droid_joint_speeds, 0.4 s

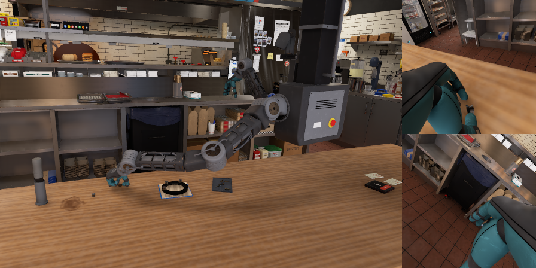R joints 63 -22 -16 84 -13 -115 19, 597 13 373, 0 0 -100, 100 -1 0, 96, tips 15 -12 123, 21 106 124, 4 106 125, -13 107 122. L joints -13 55 37 55 80 -51 -12, 378 810 6, 27 -26 -93, -75 -66 -3, 14, tips 17 -26 107, 17 -68 108, 6 -43 74, -10 -40 66. Torso joints 281. Base. Camera -889 1178 623, 81 -52 -27, -53 -85 3

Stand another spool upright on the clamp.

[0.00, 0.00, 0.00, 0.00, 0.00, 0.00, 0.00, 0.00, 0.000, 0.000, 0.000, 0.000, 0.000, 0.000, 0.000, 0.000, 0.000, 0.000, 0.000, 0.000, 0.04, -0.01, -0.03, -0.05, 0.01, 0.01, -0.05, 0.86, 0.000, 0.000, 0.000, 0.000, 0.000, 0.000, 0.000, 0.000, 0.000, 0.000, 0.000, 0.000, 0.000, 0.000, 0.000, 0.000]
